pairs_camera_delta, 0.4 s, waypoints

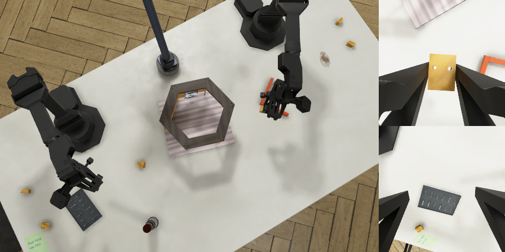R -347 172 1133, -1 21 98, 87 49 -10, 66. L 287 -65 1243, -22 33 92, 27 -88 39, 23. Camera 1414, 0 -19 -98

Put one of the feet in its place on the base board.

R: position x=+0 y=+0 z=+0 | L: position x=-77 y=-22 z=-18 rotation rx=+10.1 ry=-13.7 rz=-18.9 grip=-4
